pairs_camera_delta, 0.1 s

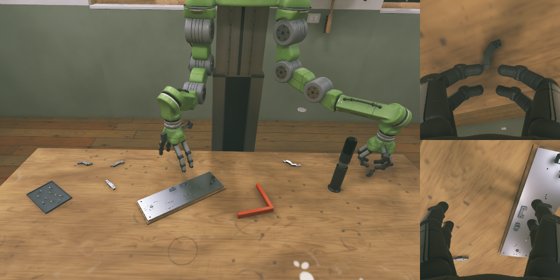R -137 73 1040, -1 84 54, 69 40 -60, 126, tips 18 -74 147, 18 74 147, -18 74 147, -18 -74 147. L 686 108 1116, 2 78 63, -93 -21 29, 20, tips 18 18 131, 18 -18 131, -18 -18 131, -18 18 131. Base. Camera 717, 1 -84 -55

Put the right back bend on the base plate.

R: thumb thumb_x=+0 thumb_y=+0 thumb_z=+0 index index_x=+0 index_y=+0 index_z=+0 middle middle_x=+0 middle_y=+0 middle_z=+0 ring ring_x=+0 ring_y=+0 ring_z=+0 | L: position x=+2 y=+6 z=+2 grip=-8 thumb thumb_x=+0 thumb_y=-5 thumb_z=-2 index index_x=+0 index_y=+6 index_z=-3 middle middle_x=+0 middle_y=+6 middle_z=-3 ring ring_x=+0 ring_y=-6 ring_z=-3
